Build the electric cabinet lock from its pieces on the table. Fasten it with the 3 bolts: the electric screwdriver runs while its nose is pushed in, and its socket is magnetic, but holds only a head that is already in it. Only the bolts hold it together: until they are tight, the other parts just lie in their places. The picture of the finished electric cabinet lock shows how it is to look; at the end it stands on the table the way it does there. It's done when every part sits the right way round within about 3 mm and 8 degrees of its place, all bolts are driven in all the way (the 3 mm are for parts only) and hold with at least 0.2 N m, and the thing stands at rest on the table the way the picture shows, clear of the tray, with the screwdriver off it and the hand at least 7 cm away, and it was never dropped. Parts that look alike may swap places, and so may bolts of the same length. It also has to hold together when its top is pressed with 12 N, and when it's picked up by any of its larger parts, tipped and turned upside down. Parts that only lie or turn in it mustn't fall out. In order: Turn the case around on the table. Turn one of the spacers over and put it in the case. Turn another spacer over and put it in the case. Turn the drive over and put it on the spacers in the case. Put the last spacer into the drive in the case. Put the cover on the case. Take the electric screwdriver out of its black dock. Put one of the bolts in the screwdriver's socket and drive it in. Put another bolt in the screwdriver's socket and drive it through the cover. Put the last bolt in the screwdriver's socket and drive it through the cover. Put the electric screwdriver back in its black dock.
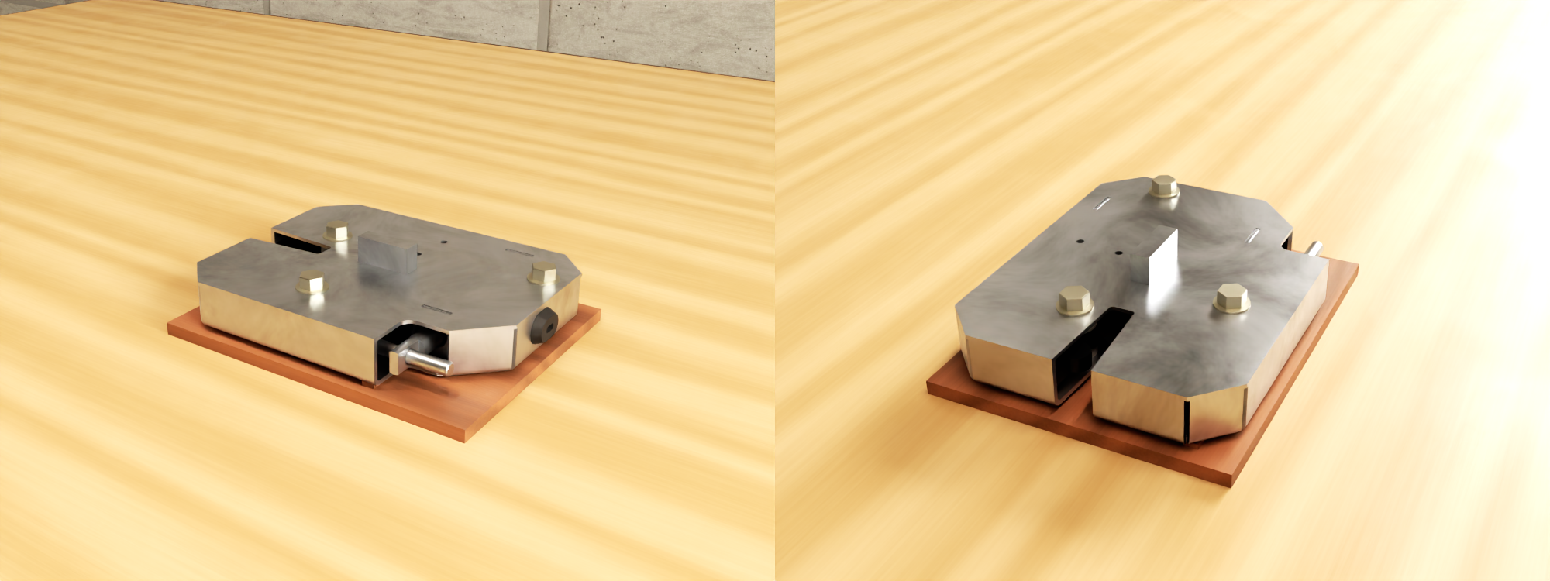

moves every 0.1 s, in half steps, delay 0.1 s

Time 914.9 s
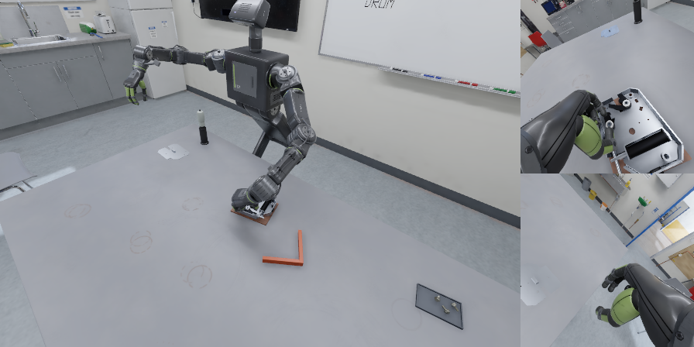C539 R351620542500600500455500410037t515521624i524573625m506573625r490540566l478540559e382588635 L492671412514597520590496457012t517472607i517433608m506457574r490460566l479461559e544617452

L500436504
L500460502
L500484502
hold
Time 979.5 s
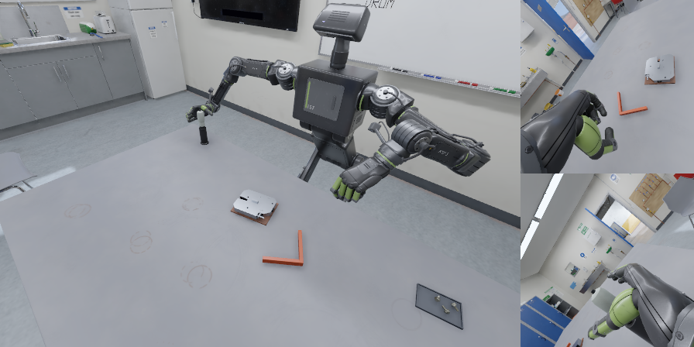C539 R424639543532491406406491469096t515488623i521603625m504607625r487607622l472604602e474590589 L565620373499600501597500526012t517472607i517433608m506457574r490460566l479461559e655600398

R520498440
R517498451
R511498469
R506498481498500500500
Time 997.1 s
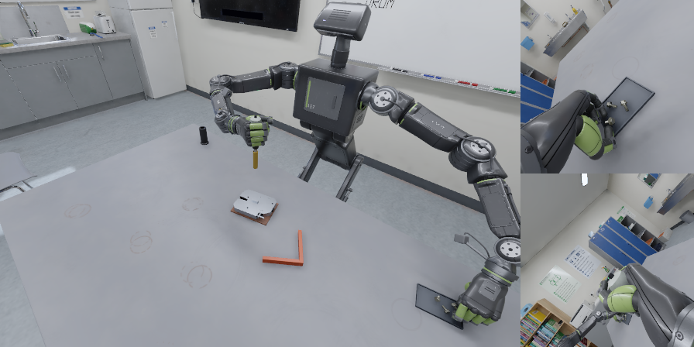C539 R514584409597487482480487403000t535561605i520535574m505535574r491530569l480530565e459593515 L644681323498600498571503570009t517470605i518435608m506457574r490460566l479461559e668603407

Lt500499501i500503500
Lt500496501i500505500
L500502504i500505500
Li500505500
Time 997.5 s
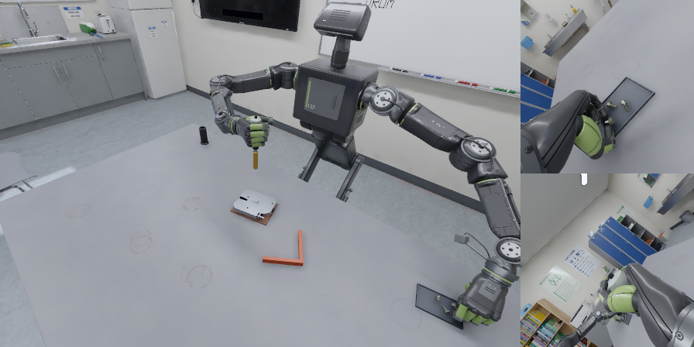C539 R514584409597487482480487403000t535561605i520535574m505535574r491530569l480530565e459593515 L644681323498600498571503570006t517468606i518439608m506457574r490460566l479461559e668603407

Lt500498501i500505500
L498500504i501505500
Rt499512492m500506477 Lt500503500i501506499
Li501506499
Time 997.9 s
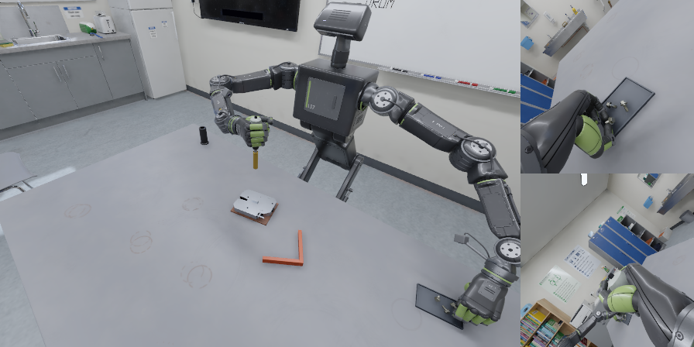C539 R514584409597487482480487403000t535561605i520535574m505535574r491530569l480530565e459593515 L644681323498600498571503570000t517465606i519444608m506457574r490460566l479461559e668603407

Lt501498499i501503498m500500499
L502500504t501492497i501505496m500500497r500500497l500500498
Lt502487495i502509494
Lm500500497r500500497l501500497
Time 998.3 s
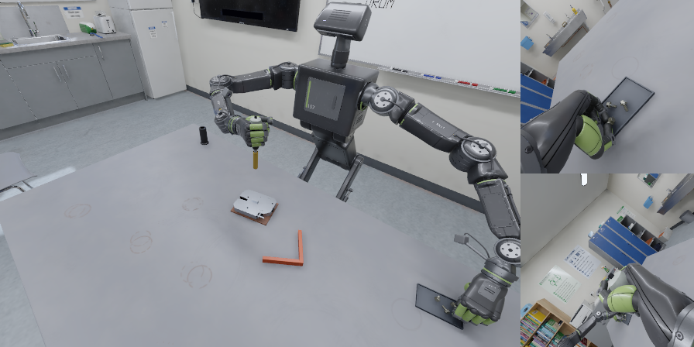C539 R514584409597487482480487403000t535561604i520535574m506535574r491530569l480530565e459593515 L644681323498600498571503570000t518464605i519448607m506457572r490460564l479461558e668603407

Lt501488494i502511493m500500497r500500497l501499497
L500500504t501490495m500500497r500500497
Lm500500497r500500497l500500498
Rr500511477 Li501510494m500500497r500500497l500500498
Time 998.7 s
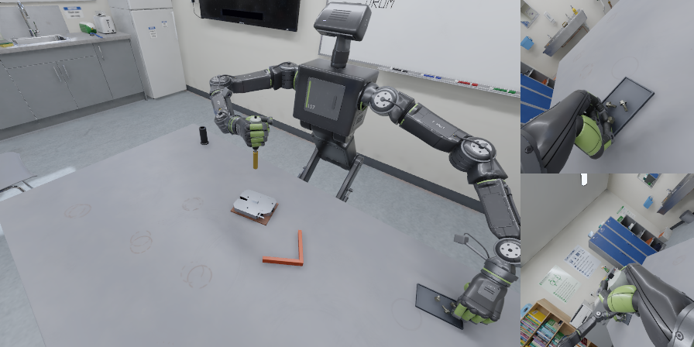C539 R514584409597487482480487403000t535561604i520535574m506535574r491530569l480530565e459593515 L644681323498600498571503570000t517463605i520448607m506457569r490460561l480460555e668603407

L500500502i501510494m500500497l500500498
Rl498508480 L500502502m500500497r500499497l500499498
Rm499506477 Lm500500497
Lm500499498l500499499
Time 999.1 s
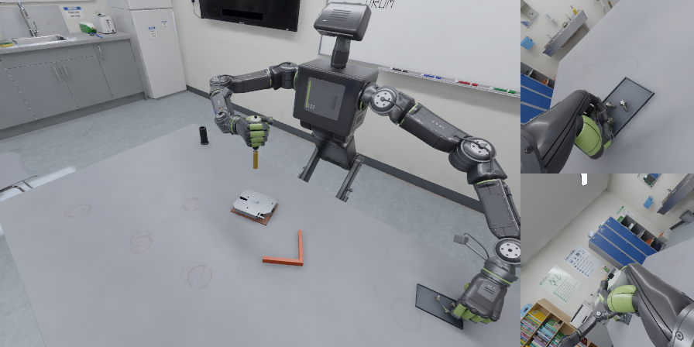C539 R514584409597487482480487403000t535561604i520535574m506535574r491530568l480530565e459593515 L644681323498600498571503570000t517462604i520448607m507456565r490459558l479460552e668603407

Lm500499498r500499499l500499499
Lm500499499
Lr499499499
Rt498512493l499509480 L502500504r499499499l500499499
Lr500498499
hold
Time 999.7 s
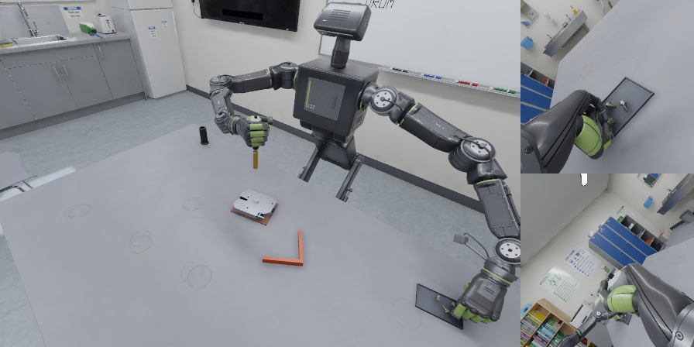C539 R514584409597487482480487403000t535561604i520535574m505535574r491530568l480530565e459593515 L644681323498600498571503570000t517462604i520448607m507455563r490458556l479458551e668603407

Lr500499500
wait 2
Rm500506477
Lt503491496
Rt498513492 Li502510493e495592532
hold
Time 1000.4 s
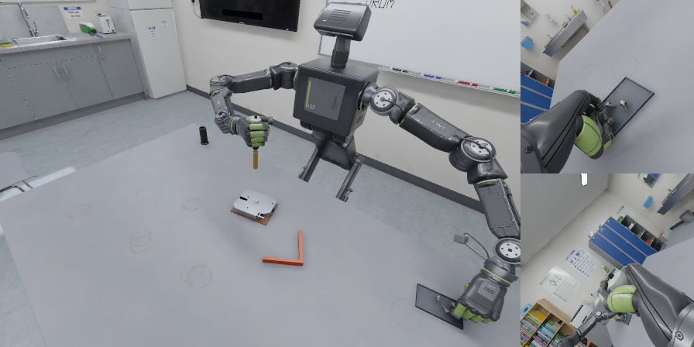C539 R514584409597487482480487403000t535561605i520535574m506535574r491530568l480530565e459593515 L644681323498600498572503570000t517462605i520448607m507455563r490457556l478458551e668603407

Rr501511477 L518502504
hold
hold
hold
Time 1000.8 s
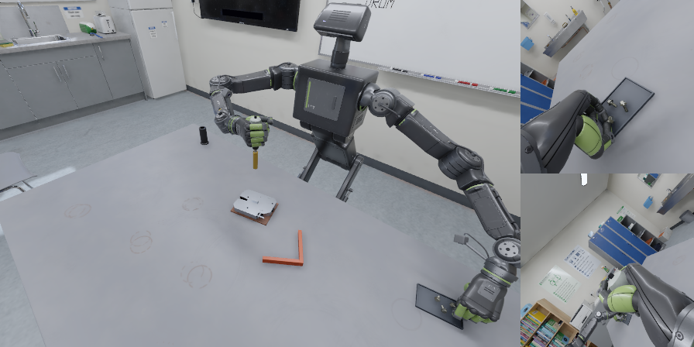C539 R514584409597487482480487403000t534561605i520535574m506535574r491530569l480530565e459593515 L644681323497600498571503570000t517462604i519448607m507455563r490457556l478458551e667614411

Rt499513491
hold
hold
hold
hold
Rl498508480
Rm499506477
hold
Rt498512492
Lt502491497
hold
hold
Rl499509480
Rt498512493
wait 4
Li503511493
R496496504498500498500t499512493m500506477 L502496504
R489496505495500491500 L502484504
R479498510493500485500 L500474504500500500500
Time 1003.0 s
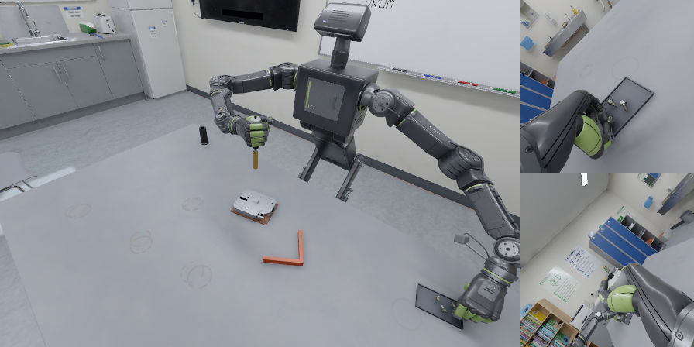C539 R514584409597486482480487403000t534561604i520535574m505535574r491530568l480530564e459593515 L644681323498600498571503570000t517462605i519448607m507455563r490457556l478458551e667614411

R470496517490500481500 L498464502502500502500i503511491
R464494522488500477500 L500448502507500507500t501491496
R462492522489500475500 L500422500513500511500
R466494519490500479500t499513492i501507478 L502404500517502514500
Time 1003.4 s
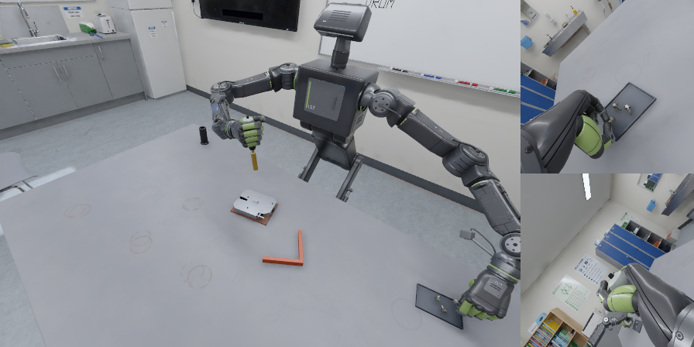C539 R508583412594470483478483404000t535561605i520535574m506535574r491530568l480530564e460601517 L644674323495600501571503570000t518462605i519448608m507455563r490457556l478458551e669610411

R476494514492500483500 L500398502518502516500i503511492
R487494509493500489500 L489400509518500516500
R495496506 L471408523520500516500
Rt497512491i500507478l498509481 L452428537520502516500
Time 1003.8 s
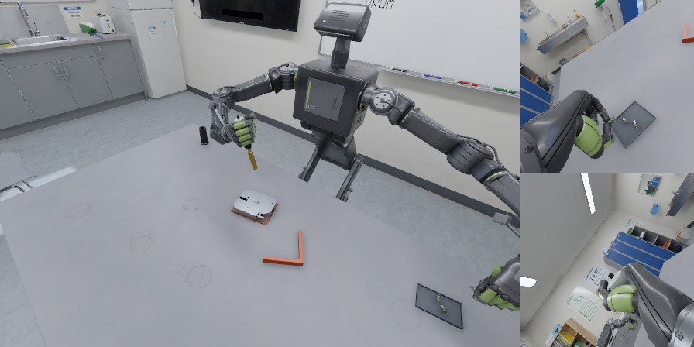C539 R502582414589457485475481405000t536562604i520535574m506534573r491530568l480529564e461607519 L643653324484598513572502570000t517462605i519448608m507455563r490457556l478458551e667604407

L432454551518502516500
Rr500512478 L418480558520502516500e524484517
L411496559520502516500
L412502557520500516500
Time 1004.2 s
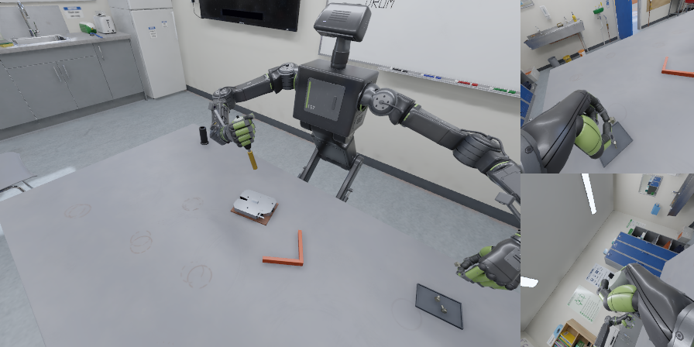C539 R502582414589457485475480405000t535563603i520535574m506534573r491530568l480529564e461608519 L628642333473592528573500569000t517462605i519448608m507455563r490457556l478458551e671599409

Rm499507477 L414500555518500518500
L416498556518500518500
Rt497511493 L414498557520500518500
L416496558518502518500
